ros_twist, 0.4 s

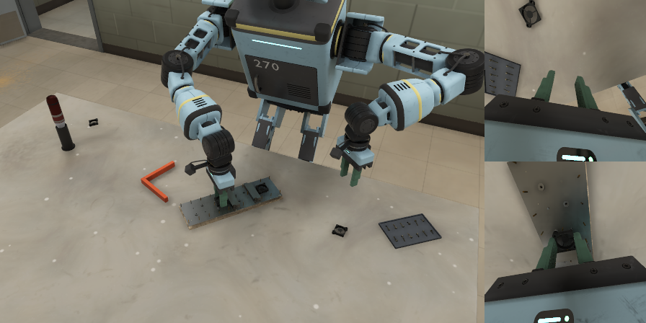R 579 -10 35, 0 0 -100, -66 -75 0, 31. L 406 334 106, 0 1 -100, -65 -76 0, 38. Base. Camera 1364 418 921, -70 -32 -64, -41 91 0

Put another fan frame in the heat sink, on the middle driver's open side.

right_twist: {linear: {x: -0.001, y: 0.000, z: -0.012}, angular: {x: 0.00, y: 0.00, z: 0.00}}
right_gripper: {position: 0.000}
left_twist: {linear: {x: 0.000, y: 0.000, z: 0.000}, angular: {x: 0.00, y: 0.00, z: 0.00}}
left_gripper: {position: 0.038}
cmd_vel: {linear: {x: 0.000, y: 0.000}, angular: {z: 0.000}}
